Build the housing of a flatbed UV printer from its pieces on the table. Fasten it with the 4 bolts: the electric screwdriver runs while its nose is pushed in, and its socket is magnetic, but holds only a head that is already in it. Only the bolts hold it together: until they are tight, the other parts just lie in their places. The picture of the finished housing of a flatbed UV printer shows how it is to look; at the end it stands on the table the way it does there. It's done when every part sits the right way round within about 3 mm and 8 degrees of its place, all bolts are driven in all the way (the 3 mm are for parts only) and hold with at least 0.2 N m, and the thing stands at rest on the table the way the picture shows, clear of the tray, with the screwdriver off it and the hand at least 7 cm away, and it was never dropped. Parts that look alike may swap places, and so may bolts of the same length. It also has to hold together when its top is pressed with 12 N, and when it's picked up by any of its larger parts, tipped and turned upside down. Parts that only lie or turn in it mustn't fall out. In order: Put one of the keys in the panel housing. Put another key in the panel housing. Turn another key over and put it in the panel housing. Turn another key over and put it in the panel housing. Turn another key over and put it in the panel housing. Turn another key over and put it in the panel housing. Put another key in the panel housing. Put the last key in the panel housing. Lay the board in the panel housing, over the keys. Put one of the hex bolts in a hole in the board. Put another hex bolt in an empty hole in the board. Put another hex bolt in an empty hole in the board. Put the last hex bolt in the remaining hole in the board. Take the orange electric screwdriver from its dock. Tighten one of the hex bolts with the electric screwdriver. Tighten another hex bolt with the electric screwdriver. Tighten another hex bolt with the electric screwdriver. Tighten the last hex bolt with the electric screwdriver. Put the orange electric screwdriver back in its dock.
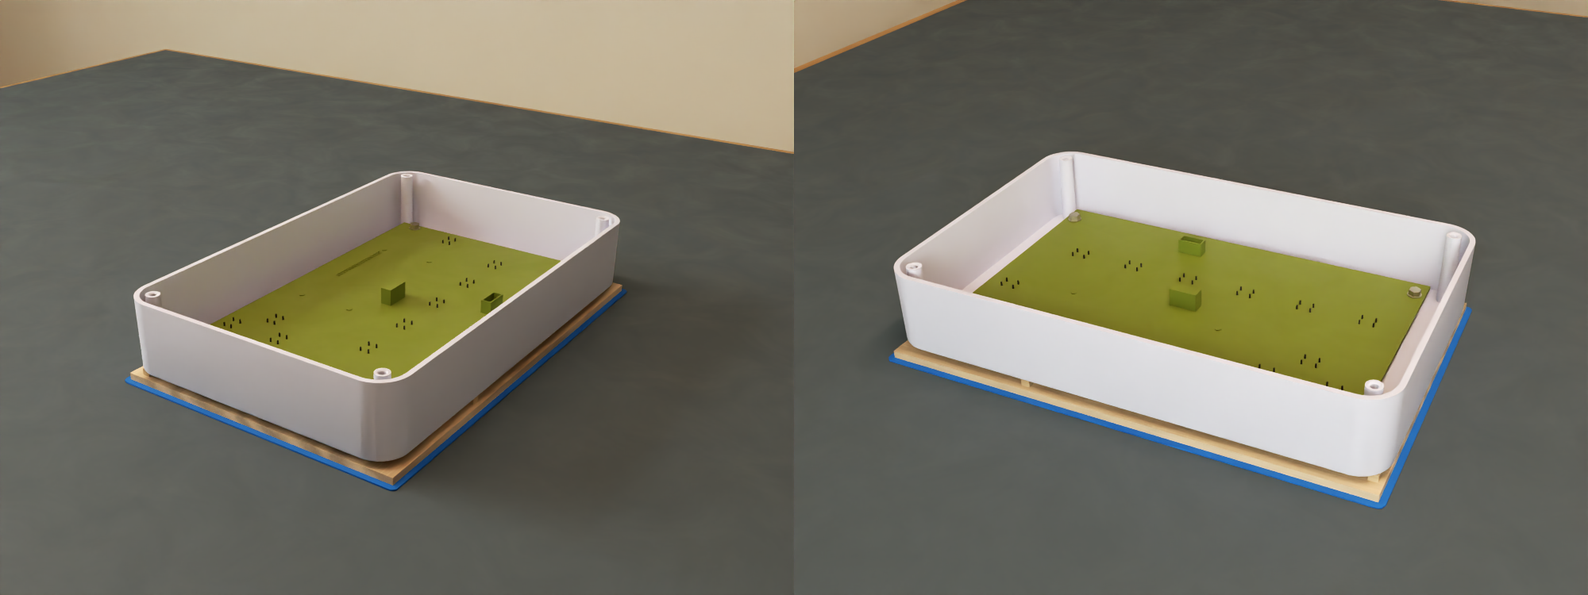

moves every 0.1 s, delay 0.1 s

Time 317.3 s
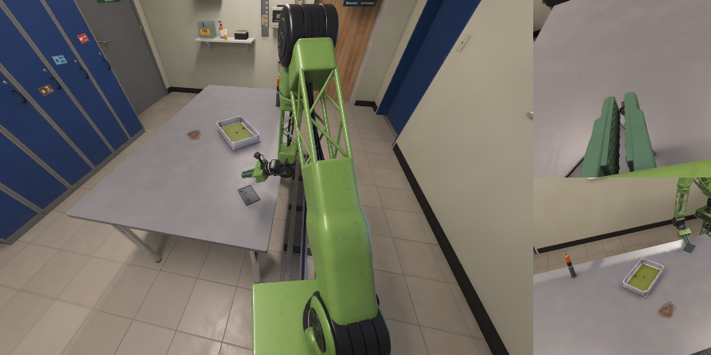C545 R467658411411543517518499598008e524515390 E496546

B558483540
B552482536
B543484530
B532487523
B520491515
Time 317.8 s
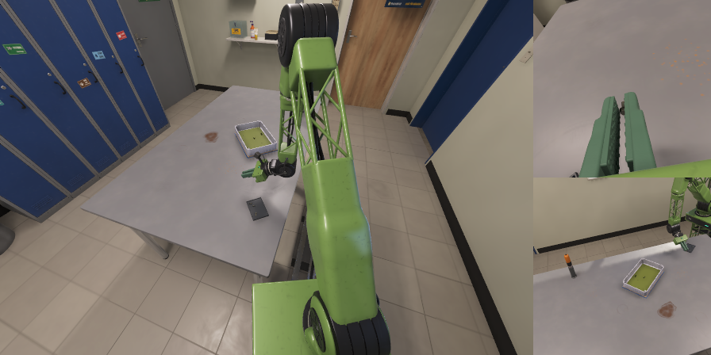C545 R467658411411543517518499598008e524515390 E496546

B508497507
hold
hold
hold
hold
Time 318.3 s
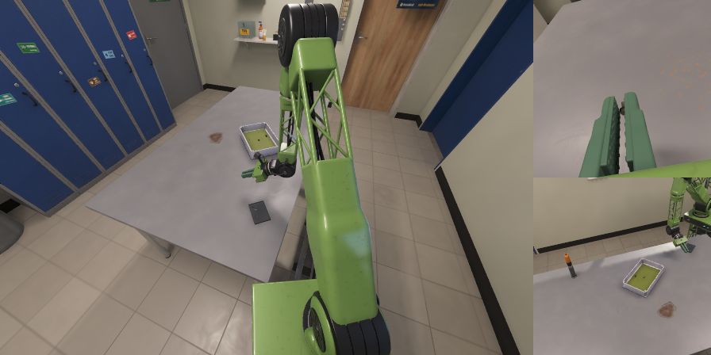C545 R467658411411543517518499598008e524515390 E496546

hold
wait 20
R500500502500499499500
R499500505500497498500
R497500513499493496500
R495501521499489493500
